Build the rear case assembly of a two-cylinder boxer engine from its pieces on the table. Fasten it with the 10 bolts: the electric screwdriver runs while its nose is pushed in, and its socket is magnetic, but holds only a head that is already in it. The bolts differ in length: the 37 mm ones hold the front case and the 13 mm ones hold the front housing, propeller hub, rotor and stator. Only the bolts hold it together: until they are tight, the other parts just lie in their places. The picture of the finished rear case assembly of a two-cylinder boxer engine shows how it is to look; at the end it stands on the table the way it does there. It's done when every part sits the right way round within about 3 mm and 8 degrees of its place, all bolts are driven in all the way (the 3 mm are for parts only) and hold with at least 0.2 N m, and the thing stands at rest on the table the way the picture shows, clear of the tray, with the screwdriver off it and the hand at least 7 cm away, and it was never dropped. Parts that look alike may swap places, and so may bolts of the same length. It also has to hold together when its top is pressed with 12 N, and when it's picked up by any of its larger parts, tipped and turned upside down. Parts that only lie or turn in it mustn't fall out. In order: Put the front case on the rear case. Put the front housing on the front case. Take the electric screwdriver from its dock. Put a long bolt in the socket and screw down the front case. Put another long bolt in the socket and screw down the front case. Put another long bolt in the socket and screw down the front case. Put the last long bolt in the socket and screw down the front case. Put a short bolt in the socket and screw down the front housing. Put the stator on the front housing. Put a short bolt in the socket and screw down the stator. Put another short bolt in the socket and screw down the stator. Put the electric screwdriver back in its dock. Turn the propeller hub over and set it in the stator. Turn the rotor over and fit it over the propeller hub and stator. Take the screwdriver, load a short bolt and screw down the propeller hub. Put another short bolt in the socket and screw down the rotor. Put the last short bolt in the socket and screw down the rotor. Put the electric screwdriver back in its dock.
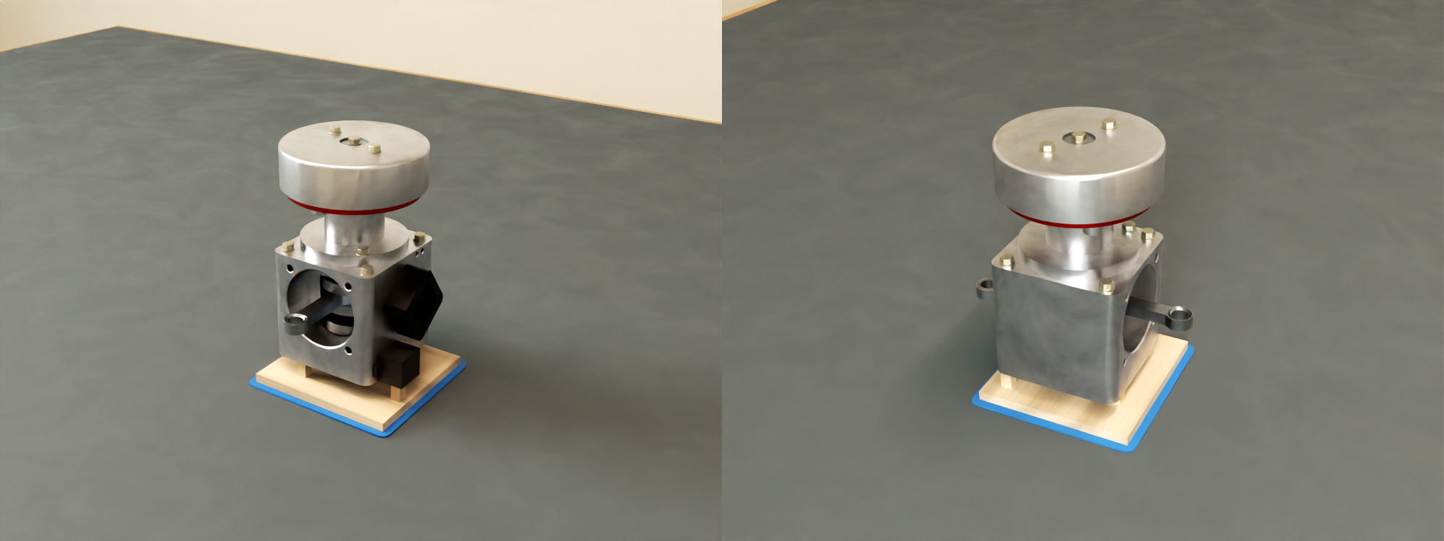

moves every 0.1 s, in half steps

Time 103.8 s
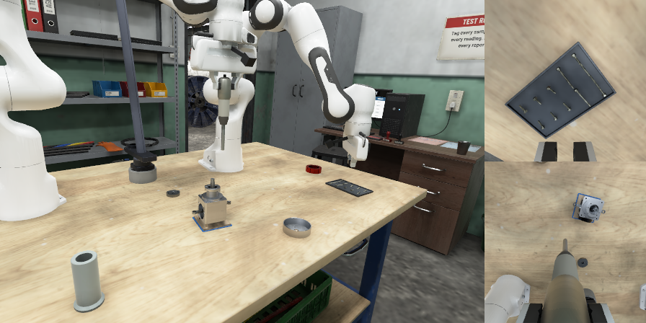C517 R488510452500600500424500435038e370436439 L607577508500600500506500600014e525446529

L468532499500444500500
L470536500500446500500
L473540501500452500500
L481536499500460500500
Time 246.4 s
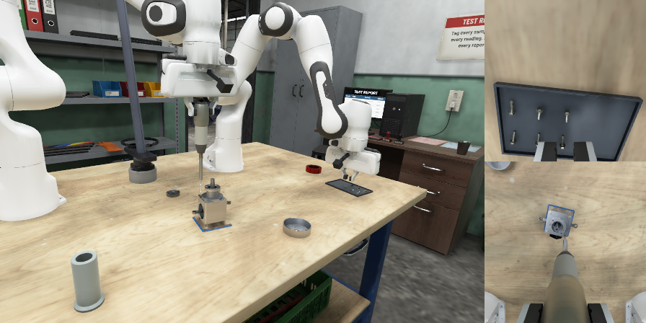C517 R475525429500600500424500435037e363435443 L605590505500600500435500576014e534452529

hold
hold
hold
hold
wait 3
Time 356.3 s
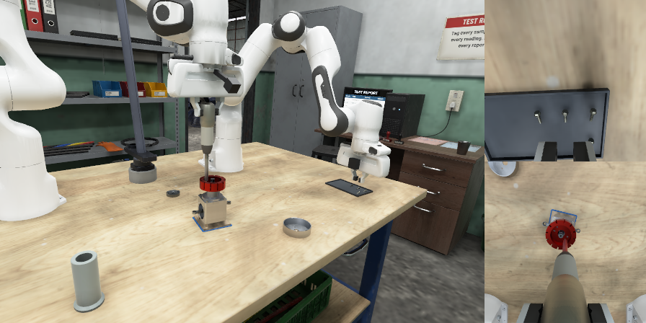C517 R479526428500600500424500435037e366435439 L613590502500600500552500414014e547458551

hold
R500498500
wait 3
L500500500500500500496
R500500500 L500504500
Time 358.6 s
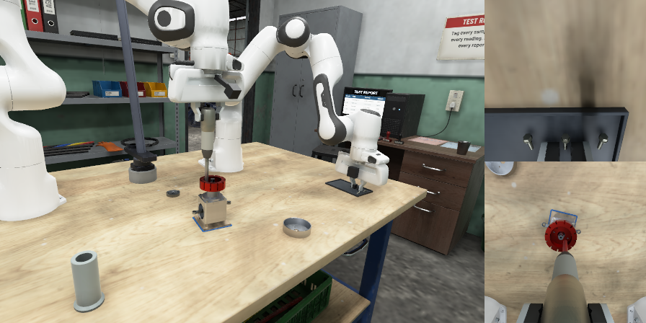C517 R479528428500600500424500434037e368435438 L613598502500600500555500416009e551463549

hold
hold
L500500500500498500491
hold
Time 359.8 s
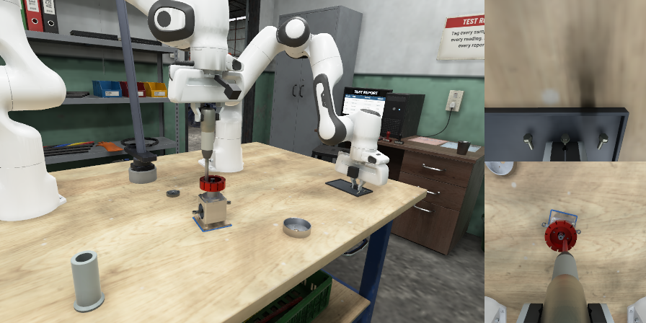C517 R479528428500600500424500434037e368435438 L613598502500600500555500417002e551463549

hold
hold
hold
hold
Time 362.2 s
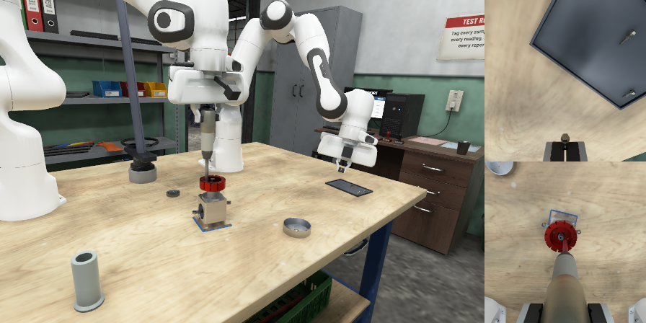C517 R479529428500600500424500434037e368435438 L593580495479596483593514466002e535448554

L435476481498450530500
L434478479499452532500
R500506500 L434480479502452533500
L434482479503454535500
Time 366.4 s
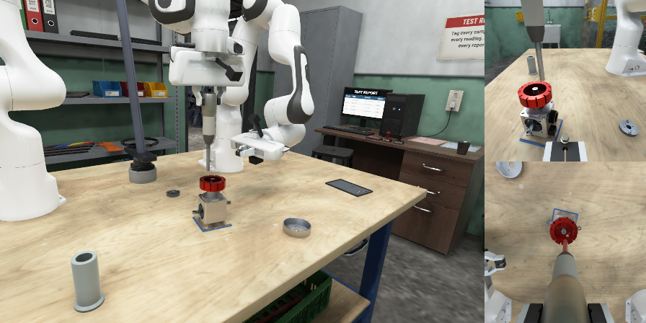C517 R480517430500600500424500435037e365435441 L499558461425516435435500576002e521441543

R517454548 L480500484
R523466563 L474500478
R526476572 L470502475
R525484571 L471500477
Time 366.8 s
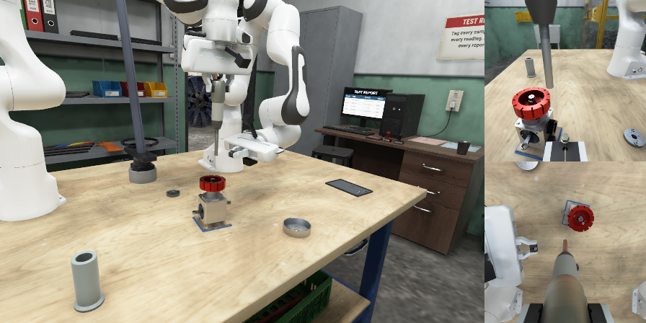C517 R485511444500600500424500435037e367435440 L493558457425516436435500576002e522442541

R523488558 L478500480
R517492539 L485500485
R512494526 L490500490
R505496513
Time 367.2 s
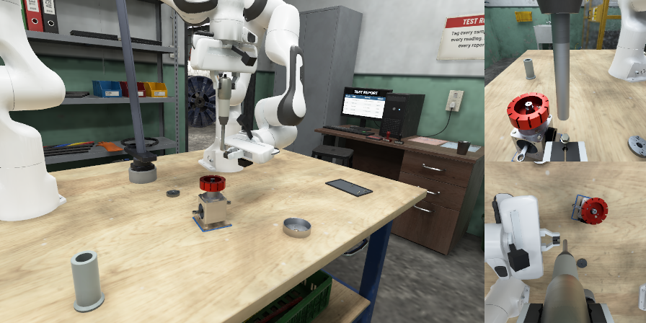C517 R488510451500600500424500435037e370436439 L490558454425516435435500576002e523443539

hold
hold
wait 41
L500500500500500500507
L499500498
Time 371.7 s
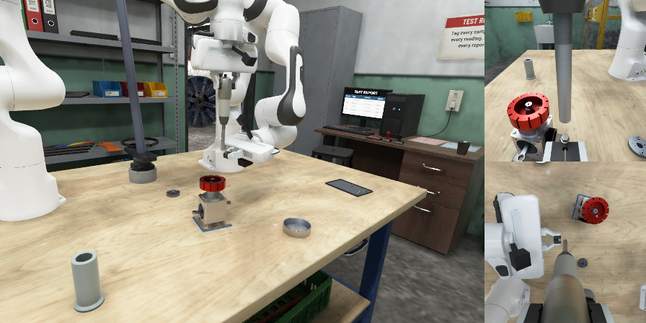C517 R488510451500600500424500435037e371436438 L490558454425517435435500576002e523443539

L496498497
L492498493
L491498491
L491496491
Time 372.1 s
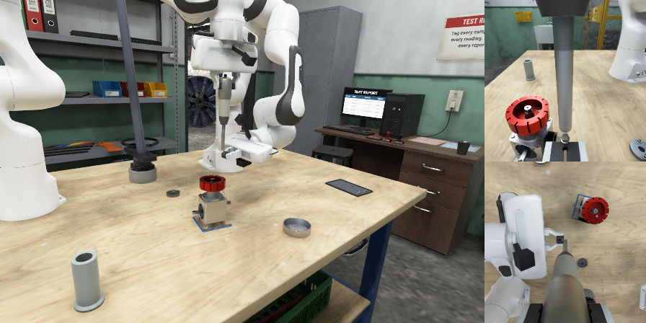C517 R488510451500600500424500435037e371436438 L489558452425516435435500576002e523443539

L493496495e504502503
L496496497
L499494498
hold
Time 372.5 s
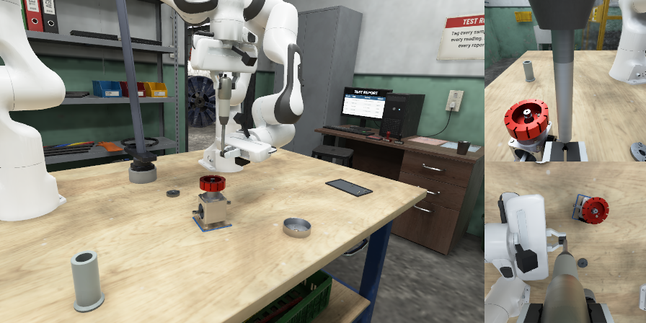C517 R488510451500600500424500435037e371436438 L488557452425517436435500576002e523443539

L500496500
hold
L502496499
hold
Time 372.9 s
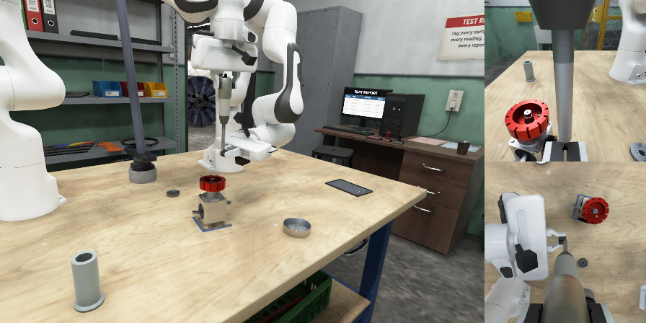C517 R488509451500600500424500435037e371436439 L488556452425517435435500576002e522442539

L501498502
R500502500
L498498501
hold
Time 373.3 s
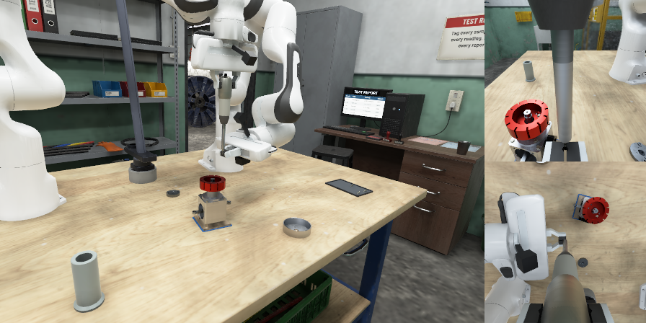C517 R488509451500600501424500435037e371436438 L488556452425517435435500576002e521442539

L498496496
hold
L500494500
L501492502
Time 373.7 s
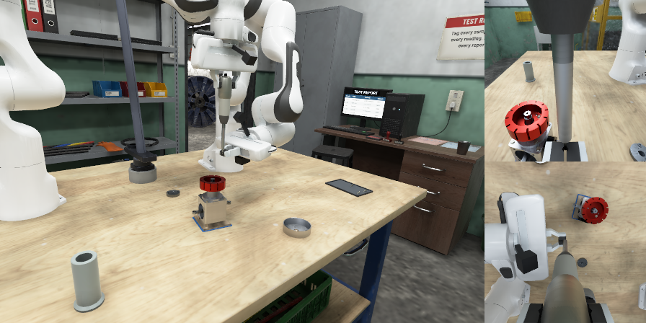C517 R488509451500600500424500435037e371436438 L488556452425517436435500576002e520442539

L501490502
L500490500
L500492500
hold
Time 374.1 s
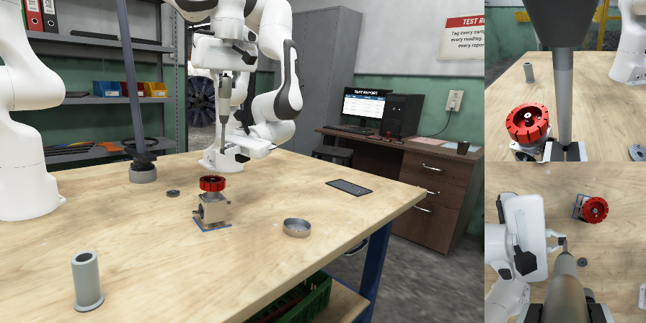C517 R488509451500600501424500434037e371436438 L488554452425517436435500576002e517440539

hold
L499502498
L500506500
L500504500
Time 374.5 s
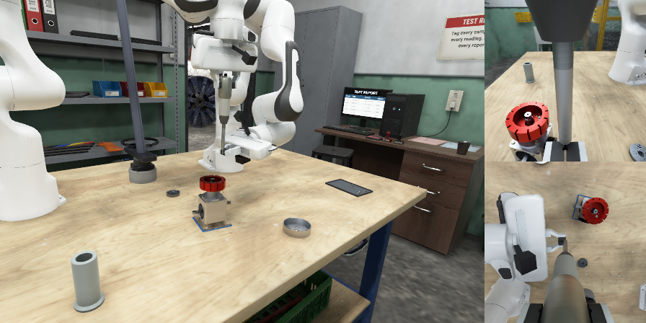C517 R488509451500600500424500434037e371436439 L488555452425516436435500576002e519441539

hold
hold
hold
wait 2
L500498500498500501514
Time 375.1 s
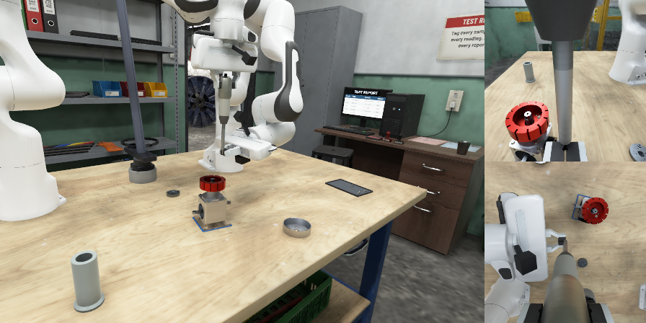C517 R488509451500600500424500435037e371436438 L488555452425517435435500576002e519441539

L500500500498500501512
L500502500
hold
hold
L503500501
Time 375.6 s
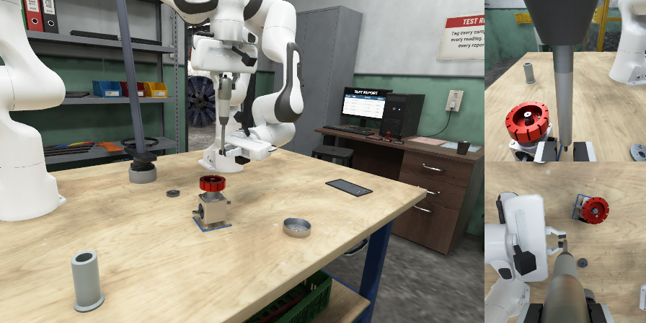C517 R488510451500600500424500435037e371436438 L488556452425516435435500576014e521442539

L506500503
L512502509
L515502515
L517502514
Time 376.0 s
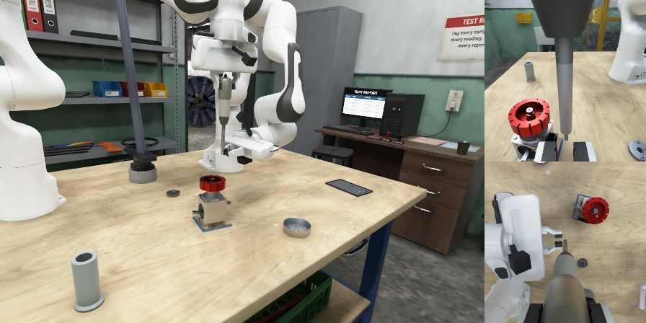C517 R488510451500600500424500435037e371436438 L490556453425516435435500576014e520441540

L513502511
hold
hold
L500500500
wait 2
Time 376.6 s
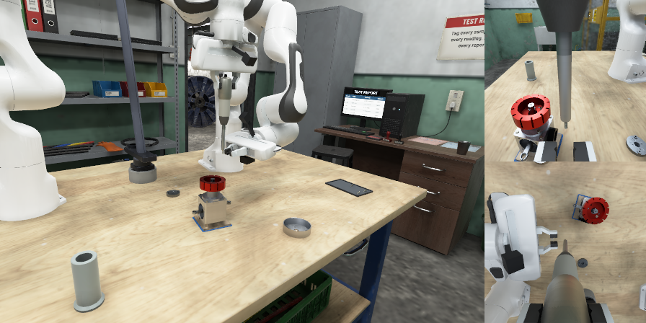C517 R488510451500600500424500435037e371436438 L492556455425516435435500576014e520441541

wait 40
R500498496 L506498506
R500500488 L513498511
R499502478 L526492522
R499506469 L537486534
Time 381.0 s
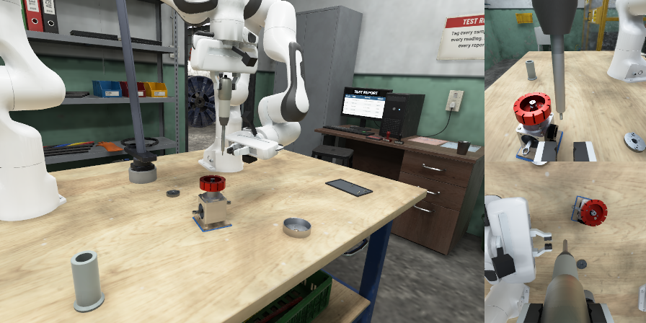C517 R488510449500600500424500435037e371436438 L494555457425516435434500576014e517440541

R499508457 L546482543
R498512446 L548482542
R497512440 L540486535501500502500
R498512437 L525490525
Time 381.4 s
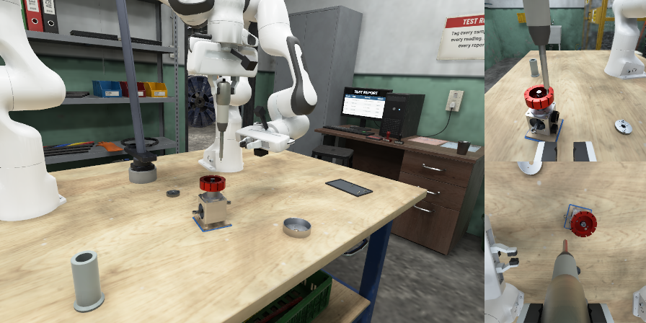C517 R488513438500600501424500434037e370436437 L504552466426516435434500575014e505436539

R498512442 L514494513
R498516446
R500522459
R499526469
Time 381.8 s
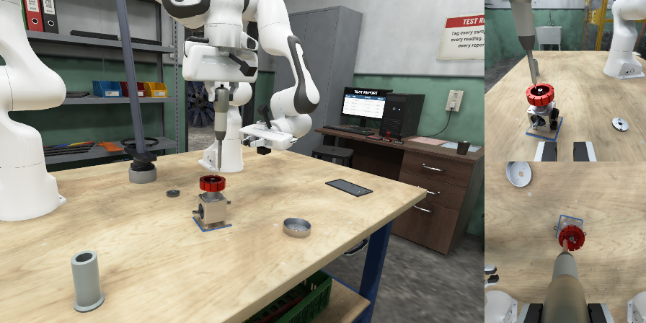C517 R488517427500600501424500435037e371436435 L506551467426516435434500575014e504436539

R499526482
R502526492
R502520499
R501512502
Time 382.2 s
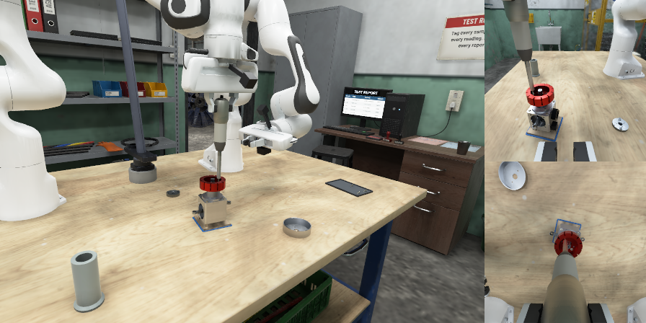C517 R488522424500600500424500435037e373436433 L506551467426516435434500575014e505436539

R501504502
hold
hold
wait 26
R500500500
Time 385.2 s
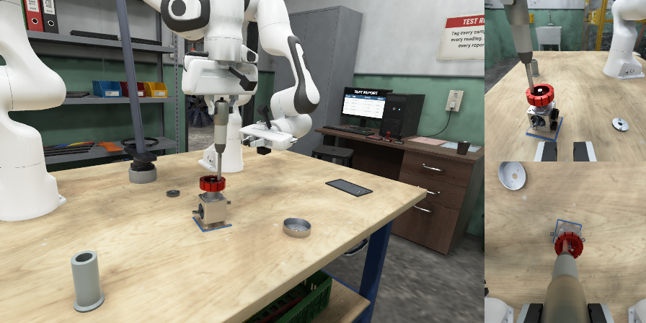C517 R488523425500600500424500435037e373436432 L506551467426516435434500575014e505436539

R500506500
R499514503
R499514503
hold
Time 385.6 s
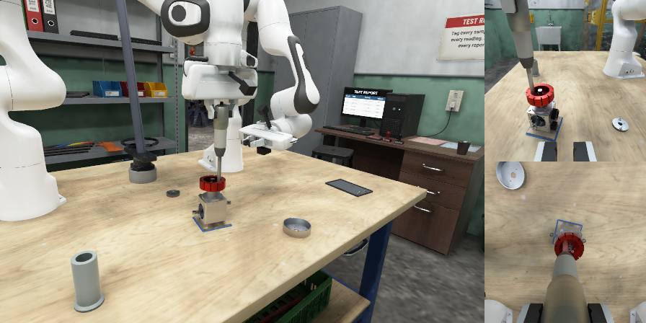C517 R488526425500600500424500435037e374437432 L506551467426516435434500575014e505436539

hold
hold
hold
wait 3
R500500500
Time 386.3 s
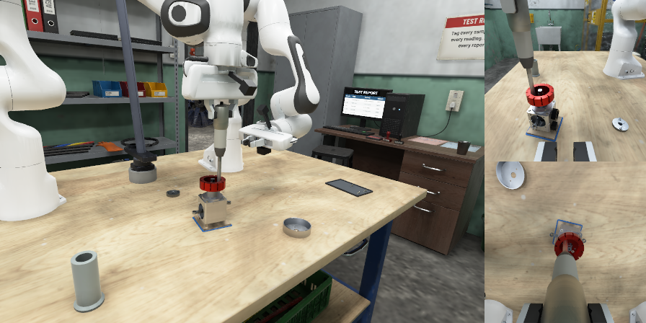C517 R488526425500600500424500435037e374437432 L506551467426516435434500575014e505436539

R500504500
R500506500
R500506500
R500506500
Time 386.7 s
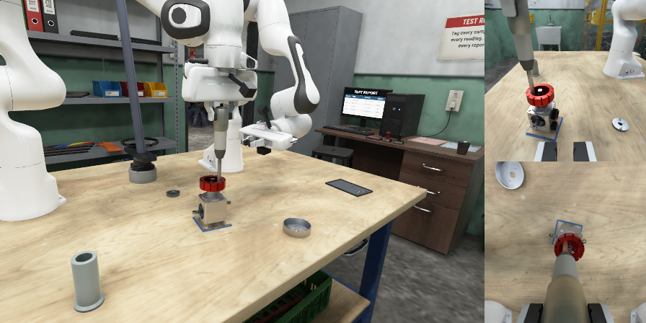C517 R488527425500600500424500435037e374437431 L506551467426516435434500575014e505436539

R500508500
R500510500
R500510500
R500510500
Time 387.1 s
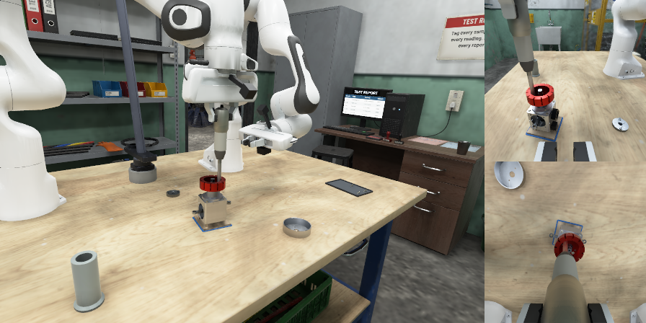C517 R488528425500600500424500434037e375437431 L506551467426516435434500575014e505436539

R500510500
R500510500
hold
R498510501
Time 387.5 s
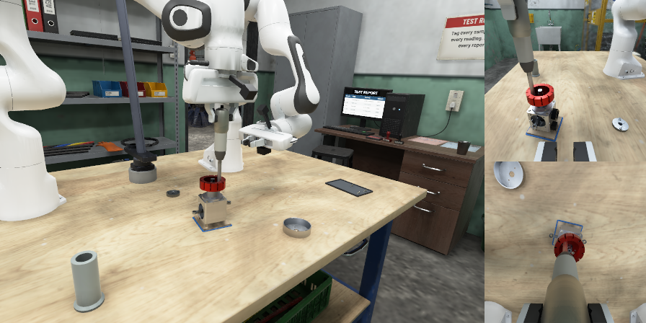C517 R488528425500600500424500434037e375437431 L506551467426516435434500575014e505436539

hold
hold
hold
hold
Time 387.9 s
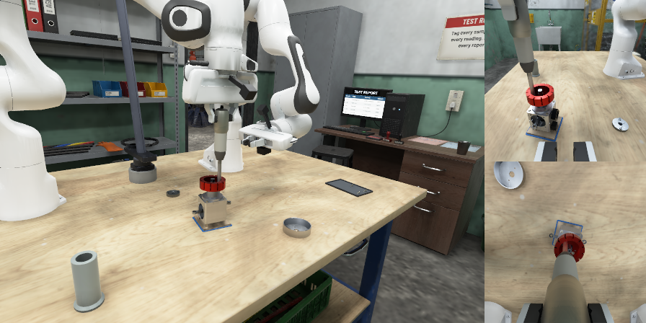C517 R488528425500600500424500434037e375437431 L506551467426516435434500575014e505436539

hold
hold
hold
hold
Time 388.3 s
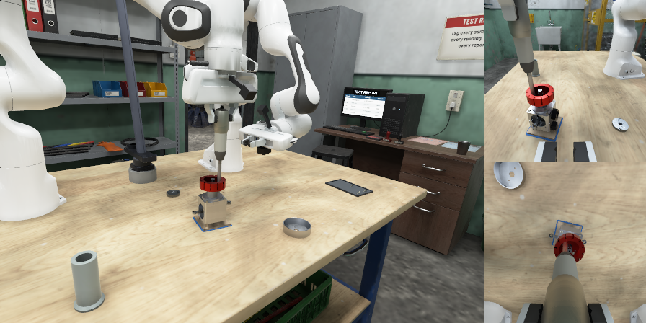C517 R488528425500600500424500434037e375437431 L506551467426516435434500575014e505436539

R499510498
hold
hold
hold
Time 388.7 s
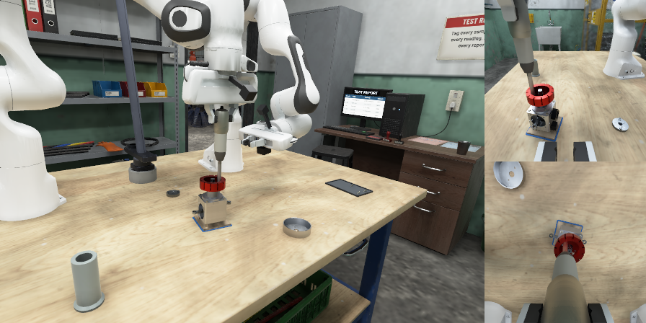C517 R488528425500600500424500434037e375437431 L506551467426516435434500575014e505436539

hold
hold
R500510500
hold
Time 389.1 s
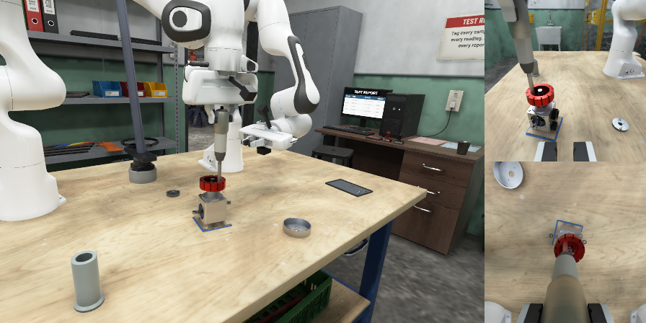C517 R488529425500600500424500434037e375437431 L506551467426516435434500575014e505436539

hold
R498510501
hold
hold
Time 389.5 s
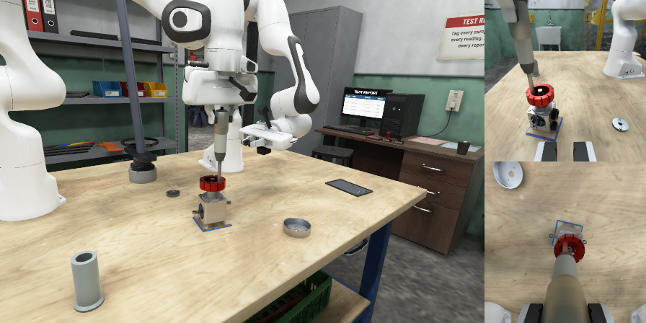C517 R488529425500600500424500434037e375437431 L506551467426516435434500575014e505436539

hold
hold
hold
hold
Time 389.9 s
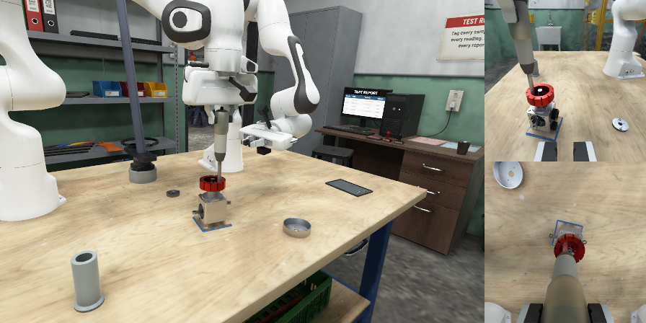C517 R488529425500600500424500434037e375437431 L506551467426516435434500575014e505436539

hold
hold
hold
hold
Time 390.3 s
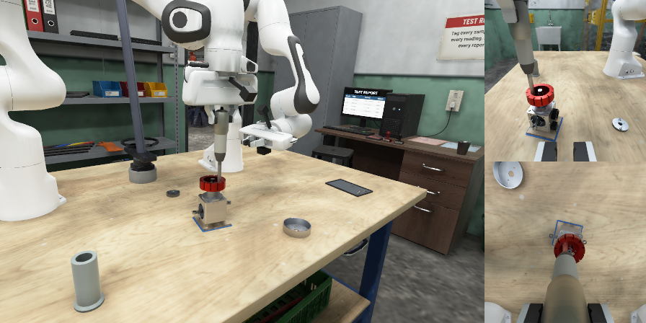C517 R488529425500600500424500434037e375437431 L506551467426516435434500575014e505436539

hold
hold
hold
hold
